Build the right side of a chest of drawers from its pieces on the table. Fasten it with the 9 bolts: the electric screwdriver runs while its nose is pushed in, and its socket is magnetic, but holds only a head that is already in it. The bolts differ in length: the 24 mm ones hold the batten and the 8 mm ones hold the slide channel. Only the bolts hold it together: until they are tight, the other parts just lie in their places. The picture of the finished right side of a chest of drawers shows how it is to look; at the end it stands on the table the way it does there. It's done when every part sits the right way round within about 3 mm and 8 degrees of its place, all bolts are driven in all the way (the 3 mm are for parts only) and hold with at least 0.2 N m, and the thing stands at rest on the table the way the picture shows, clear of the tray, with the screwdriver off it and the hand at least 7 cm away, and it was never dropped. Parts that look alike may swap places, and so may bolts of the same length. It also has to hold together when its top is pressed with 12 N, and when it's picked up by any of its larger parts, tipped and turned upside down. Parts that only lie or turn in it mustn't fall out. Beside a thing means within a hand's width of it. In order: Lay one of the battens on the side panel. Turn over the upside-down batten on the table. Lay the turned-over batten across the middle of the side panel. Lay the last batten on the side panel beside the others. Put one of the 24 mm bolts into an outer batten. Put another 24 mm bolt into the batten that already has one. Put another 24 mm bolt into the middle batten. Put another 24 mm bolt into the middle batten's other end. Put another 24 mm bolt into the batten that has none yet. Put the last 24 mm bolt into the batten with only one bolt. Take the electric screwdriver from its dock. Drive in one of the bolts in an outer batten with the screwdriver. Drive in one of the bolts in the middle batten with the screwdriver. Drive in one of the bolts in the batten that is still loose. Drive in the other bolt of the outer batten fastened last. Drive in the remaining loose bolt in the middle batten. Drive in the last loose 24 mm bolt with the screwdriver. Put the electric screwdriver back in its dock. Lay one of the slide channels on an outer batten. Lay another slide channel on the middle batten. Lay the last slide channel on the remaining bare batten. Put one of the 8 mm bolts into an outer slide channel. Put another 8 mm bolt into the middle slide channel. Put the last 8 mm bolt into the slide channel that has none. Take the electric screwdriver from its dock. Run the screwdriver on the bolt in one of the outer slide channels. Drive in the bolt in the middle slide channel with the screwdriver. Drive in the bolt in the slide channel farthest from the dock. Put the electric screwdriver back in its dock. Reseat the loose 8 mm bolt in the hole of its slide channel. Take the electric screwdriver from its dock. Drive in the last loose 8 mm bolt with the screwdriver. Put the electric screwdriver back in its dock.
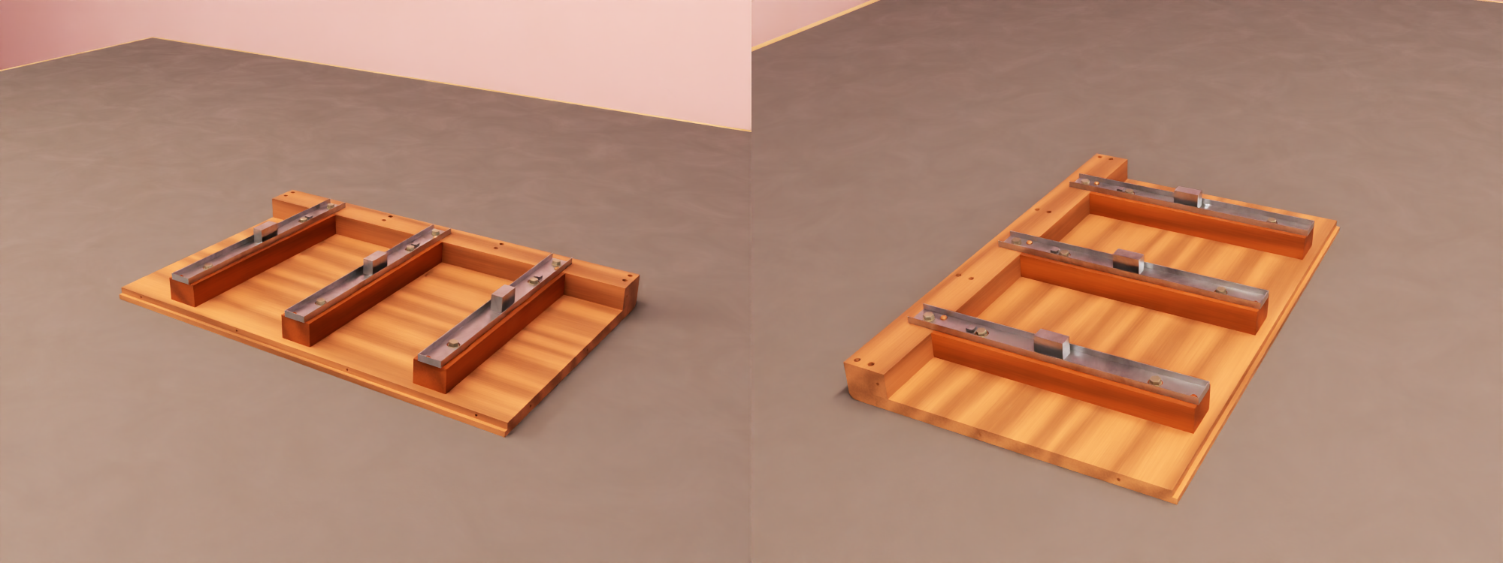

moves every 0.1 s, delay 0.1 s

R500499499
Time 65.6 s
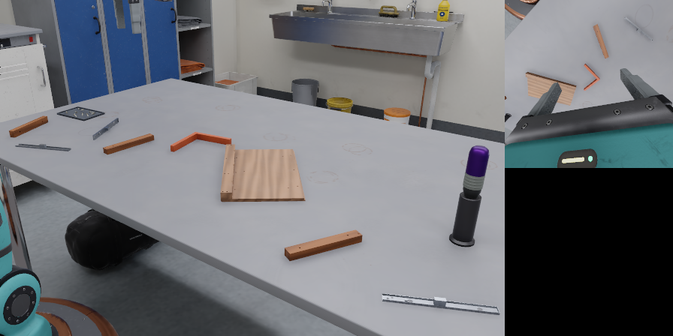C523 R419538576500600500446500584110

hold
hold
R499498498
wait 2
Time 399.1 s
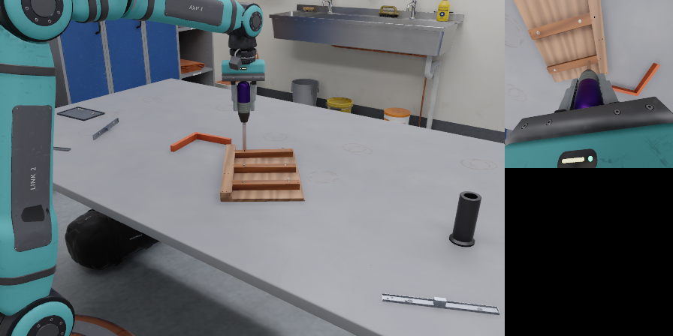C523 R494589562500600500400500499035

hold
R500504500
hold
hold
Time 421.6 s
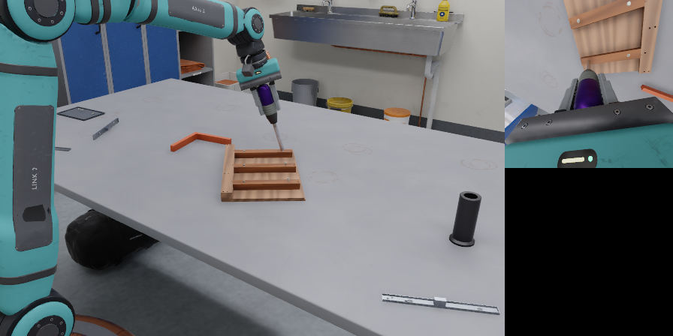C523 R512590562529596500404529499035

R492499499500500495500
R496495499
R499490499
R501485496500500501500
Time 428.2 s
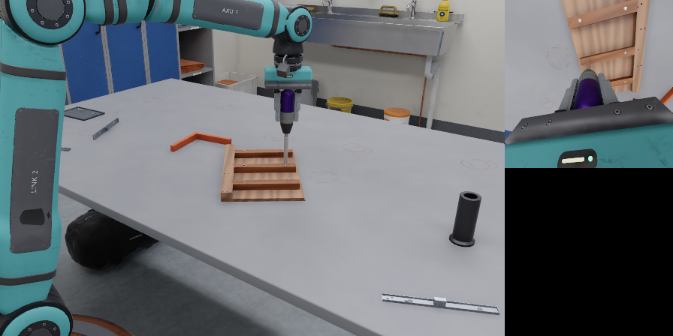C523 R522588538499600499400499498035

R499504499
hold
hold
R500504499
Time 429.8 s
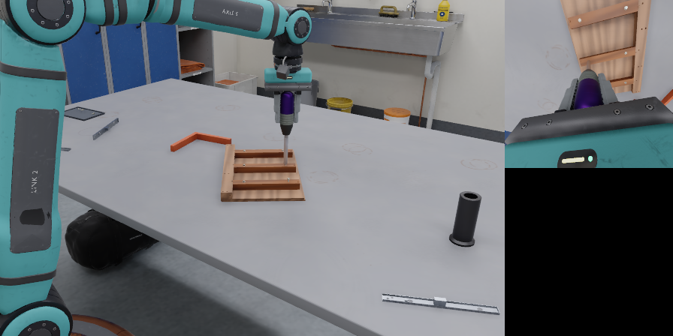C523 R522589538500600499400500498035

R499504499
hold
R499505499
hold
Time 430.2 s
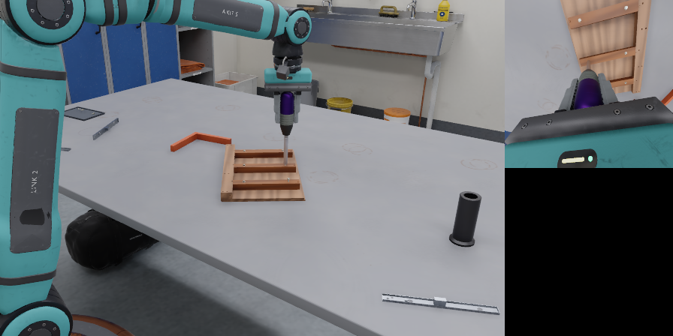C523 R522589538500600499400500498035

hold
R500504499
hold
hold
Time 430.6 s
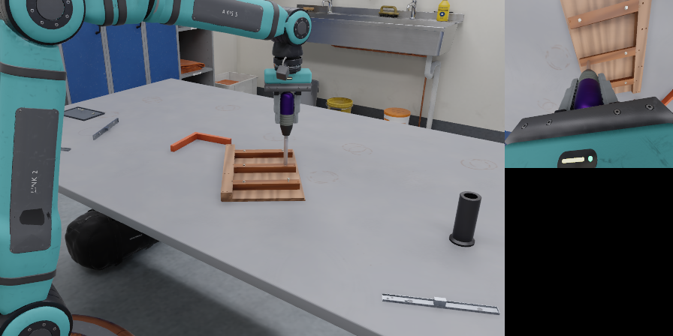C523 R522589538500600499400500498035

R499504499
R499505499
hold
hold
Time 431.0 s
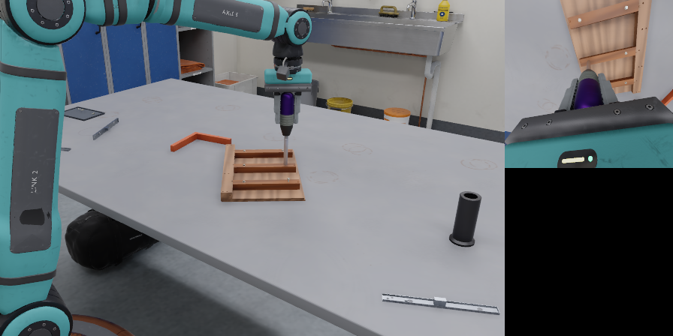C523 R522590538500600499400500498035

hold
hold
hold
hold
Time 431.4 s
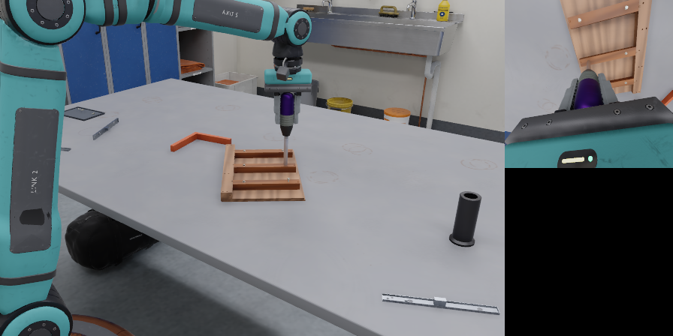C523 R522590538500600499400500498035

hold
hold
R499505499
hold
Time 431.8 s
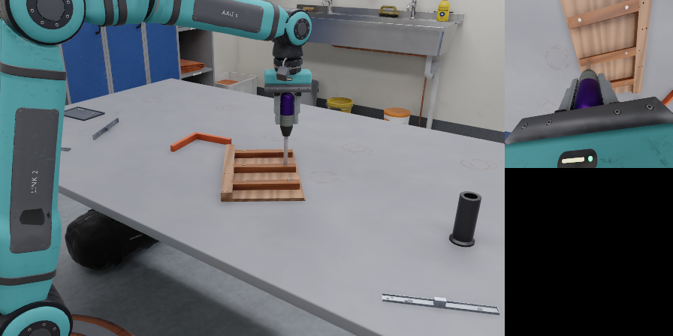C523 R522590538500600499400500498035

hold
hold
hold
hold
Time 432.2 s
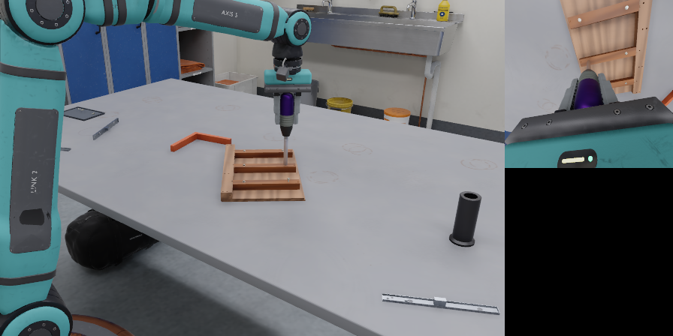C523 R521590538500600499400500498035

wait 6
R500504500
R500500499
R499497499
R495496499500500497500
R491498499500500493500
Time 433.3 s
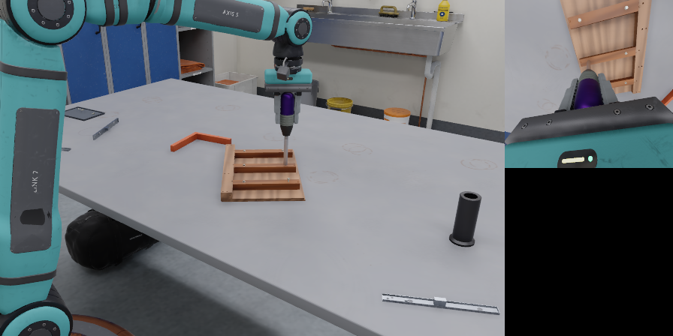C523 R522589538499600499400499498035

R487500499500500489500
R484500498500500488500
R484501499500500488500
R484501499500500488500
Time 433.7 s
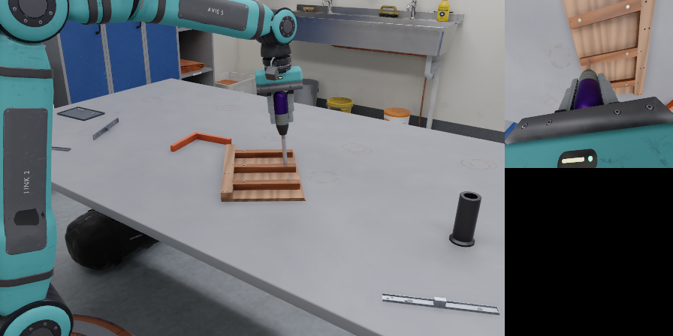C523 R518589538512599499401512498035

R484502499500500488500
R484502498501500488500
R485503498501500489500
R487503498500500491500
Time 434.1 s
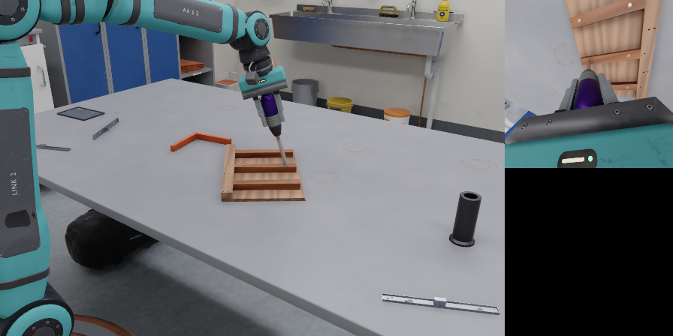C523 R514590538527596499404527498035

R491500499500501494500
R495497499500501497500
R498493499500500499500
R499488498500500500500
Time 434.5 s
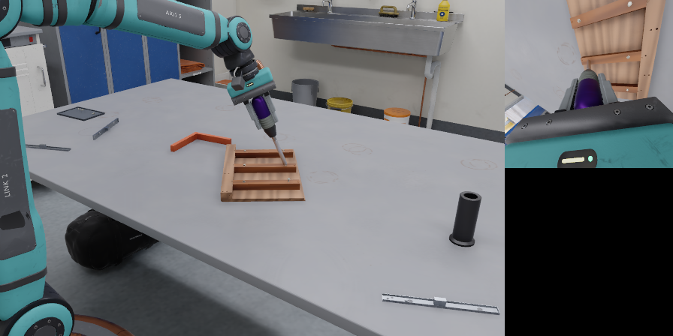C523 R510591537539592499408539498035

R502483494500500502500
R506480486500500506500
R515482470500500514500
R523485456500500522500
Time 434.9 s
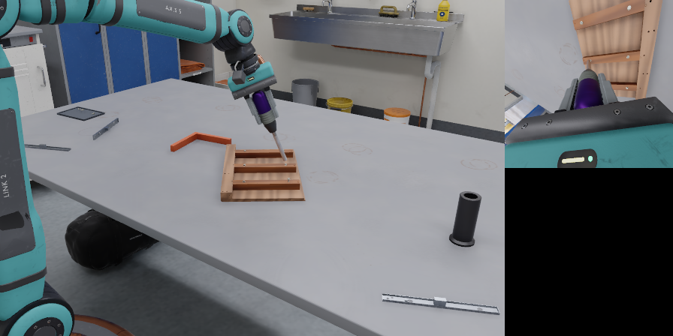C523 R510586536536593499407536498035

R528490448500501526500
R526493450500501525500
R519497463499501518500
R510498477499500511500
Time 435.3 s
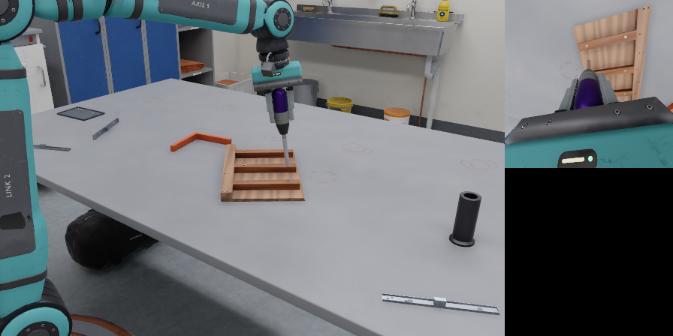C523 R519583520510600500400510499035

R504500490
R500502496
R499504499
R499504500
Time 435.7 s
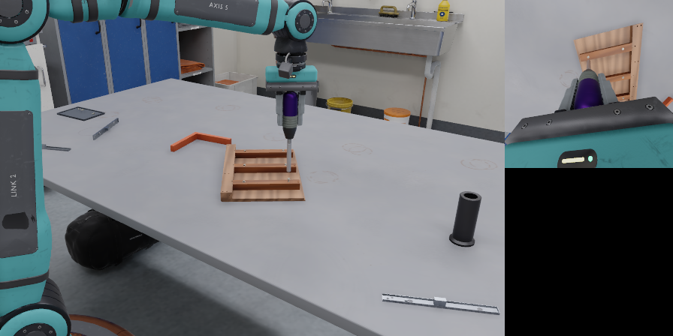C523 R522583514500600499400500499035

hold
hold
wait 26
R499499499
R499499497
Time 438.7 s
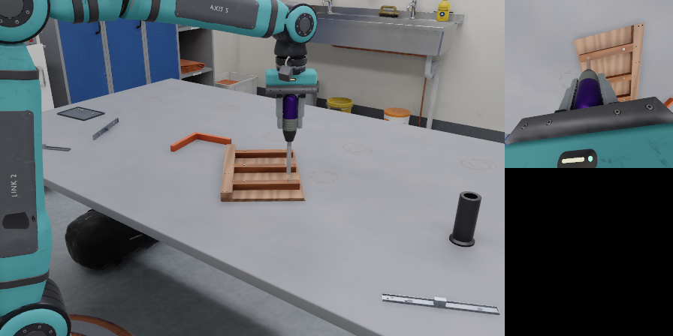C523 R522585514500600499400500499035

R499500495501501500500
R500500494
R500501495
R500501496
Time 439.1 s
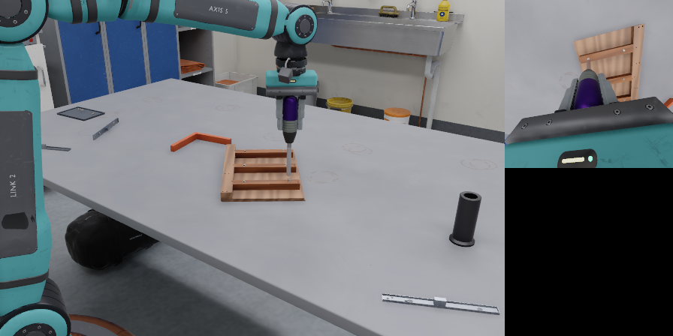C523 R522585513500600499400500499035

R499501498
R499501499
R499501499
hold
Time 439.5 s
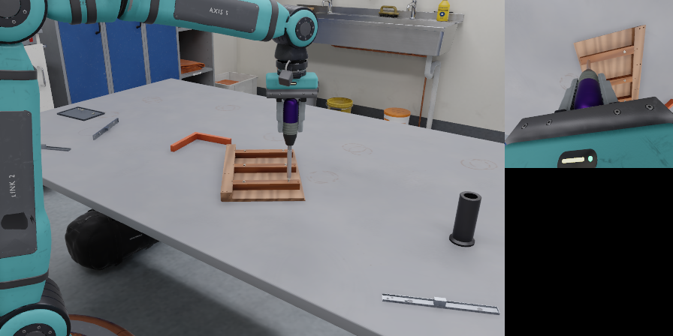C523 R522586512500600500400500500035

R499500499
R500500500
R499498500
hold
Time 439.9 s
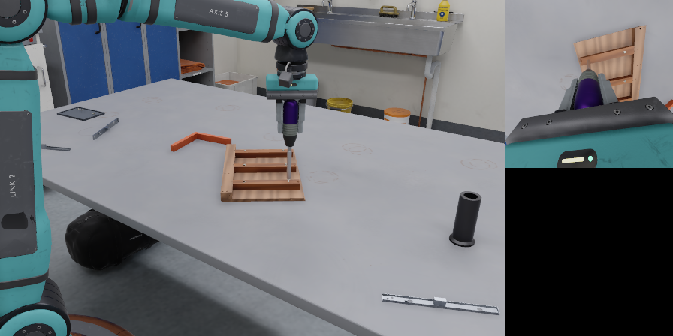C523 R522587512500600500400500500035

hold
hold
hold
hold
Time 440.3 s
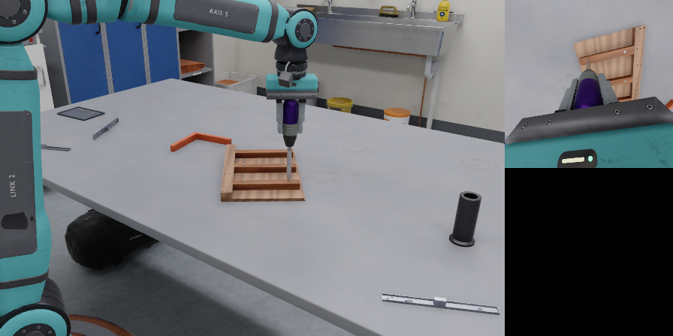C523 R522587512500600499400500500035

hold
hold
R500500500
R500503500
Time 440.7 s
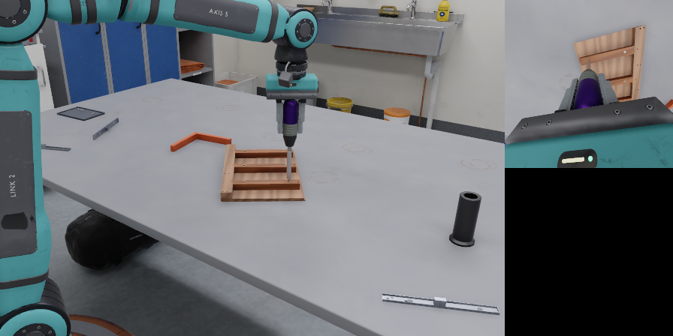C523 R522587512500600500400500500035

R500506500
R499508500
R499508500
R499505500
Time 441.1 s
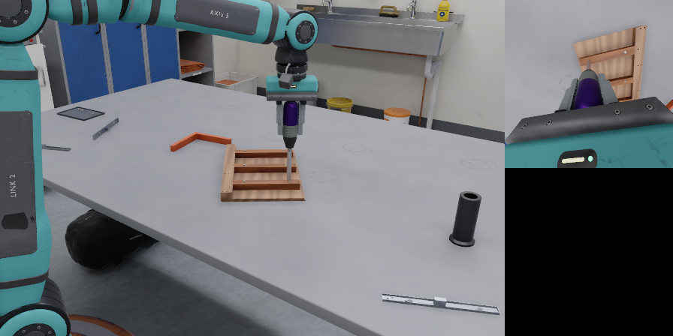C523 R522588512500600499400500500035

hold
hold
hold
hold
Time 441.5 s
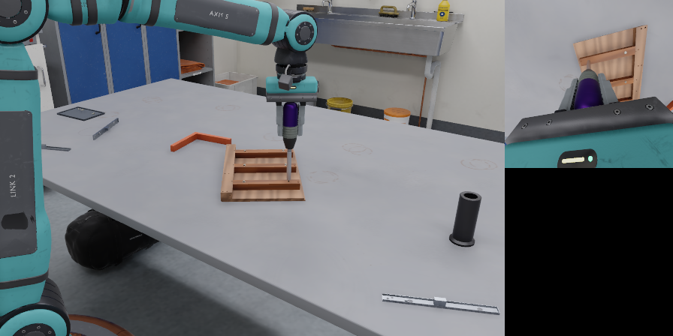C523 R522589512500600499400500499035

R500504500
hold
R500504500
hold
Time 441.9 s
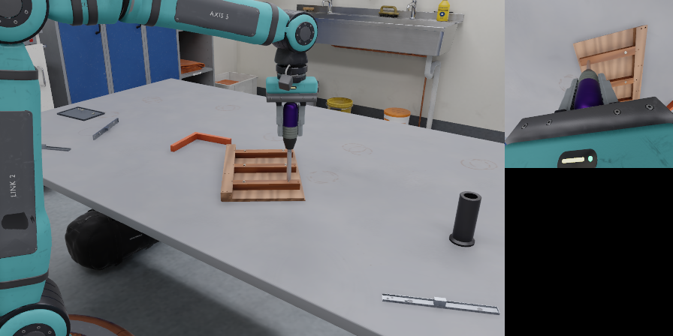C523 R522589512500600499400500499035

R499504500
hold
R499504500
hold
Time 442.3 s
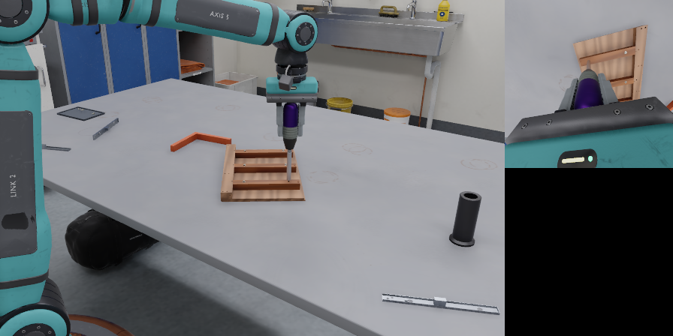C523 R522589512500600499400500499035

R500505500
hold
R500504500
hold
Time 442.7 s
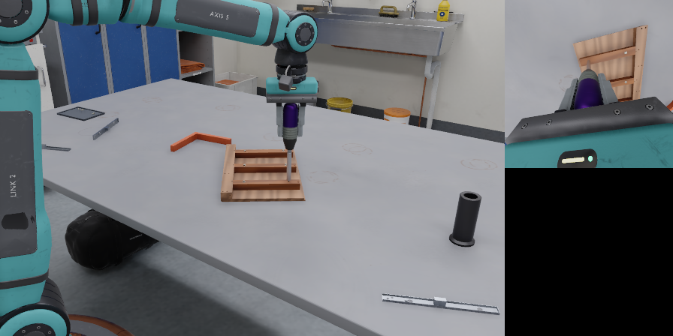C523 R522589512500600499400500499035

R499504500
hold
R499504500
hold
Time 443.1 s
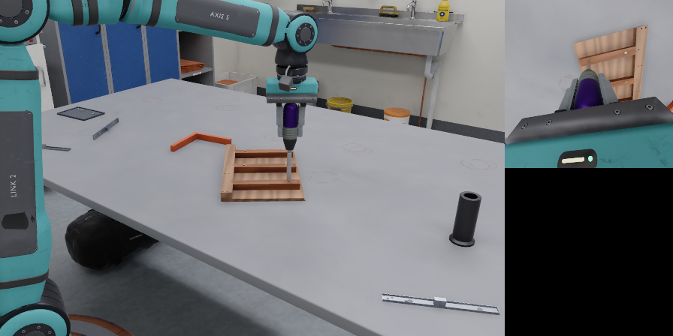C523 R522589512500600499400500499035

hold
R500505500
hold
hold
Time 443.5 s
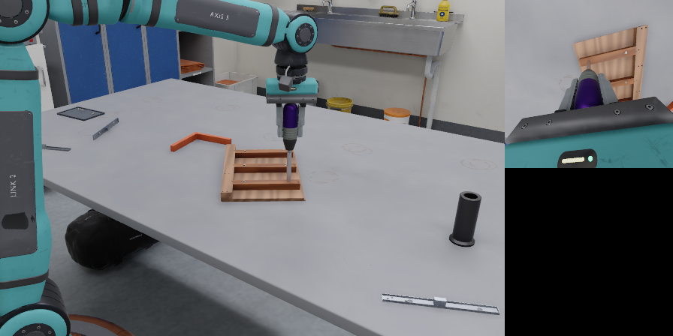C523 R522589512500600499400500499035

R499504500
hold
R499504500
hold
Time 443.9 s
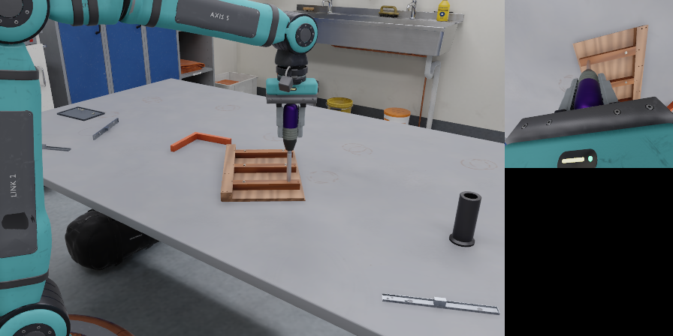C523 R522589512500600499400500499035

hold
R500504500
hold
R500505500
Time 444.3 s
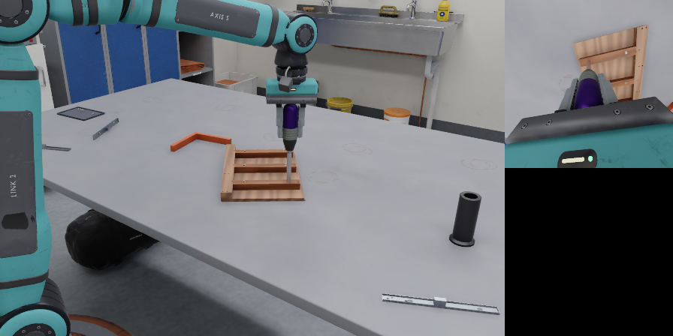C523 R522590512500600499400500499035

hold
R499504500
hold
R499504500
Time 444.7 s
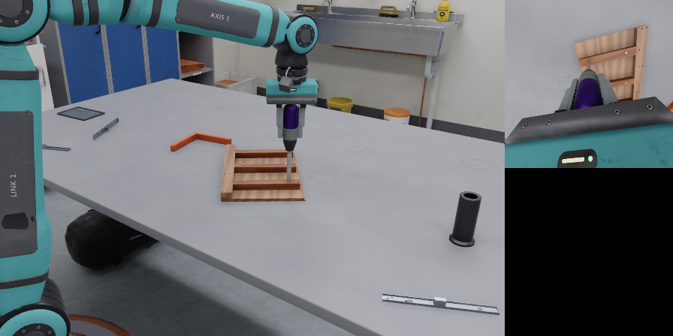C523 R522590512500600499400499499035

hold
R500505500
R500505500
hold
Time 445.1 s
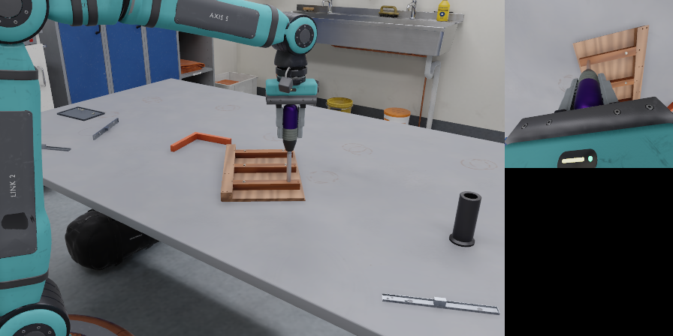C523 R522590512500600499400500499035

hold
R499504500
hold
hold
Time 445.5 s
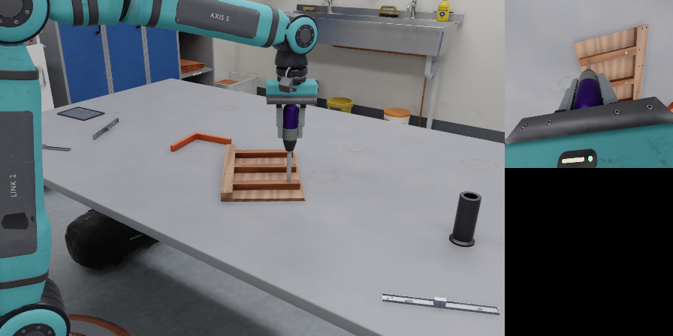C523 R522590512500600499400500499035

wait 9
R500501500
R500497499
R502496499500500502500
R505497499501500505500
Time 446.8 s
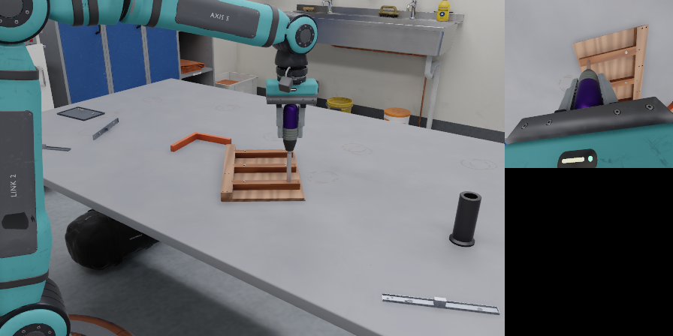C523 R522589513499600499400499499035

R510500500500500509500
R513500500500500512500
R515501500500500513500
R515501499500500512500
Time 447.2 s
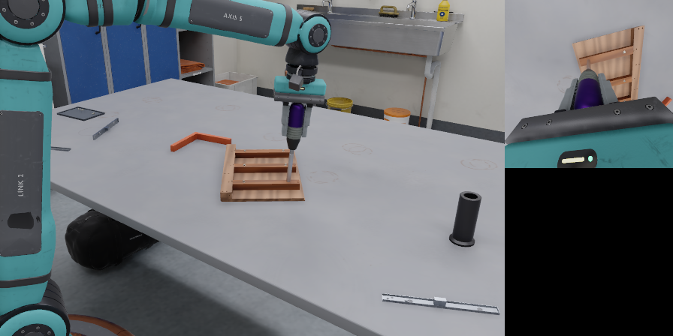C523 R524589512491600500400491499035

R514502499500500512500
R514502499500500512500
R513502499500500512500
R512502499500500511500
